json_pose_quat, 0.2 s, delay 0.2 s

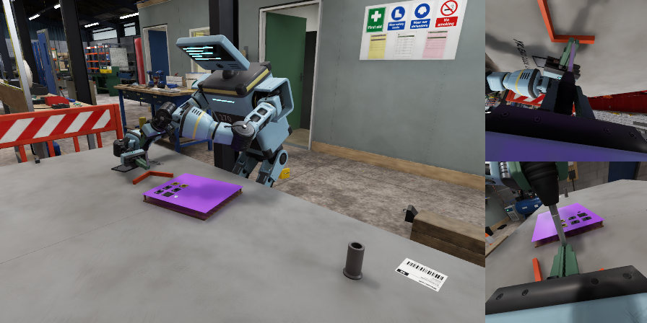R 615 -29 71, -12 96 -25, 99 13 0, 2. L 614 -18 185, 17 -70 -69, 97 24 0, 30. Base. Camera 1184 1174 523, -66 -68 -32, -71 70 0
{"right": {"position": [0.615, -0.029, 0.071], "rotation": [0.461, -0.522, -0.592, -0.406], "gripper": 0.002}, "left": {"position": [0.614, -0.018, 0.185], "rotation": [0.310, 0.566, 0.724, -0.242], "gripper": 0.030}, "base": [0.000, 0.000, 0.000]}

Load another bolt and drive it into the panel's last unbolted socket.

{"right": {"position": [0.615, -0.028, 0.072], "rotation": [0.461, -0.522, -0.591, -0.407], "gripper": 0.000}, "left": {"position": [0.614, -0.017, 0.185], "rotation": [0.319, 0.534, 0.748, -0.228], "gripper": 0.000}}
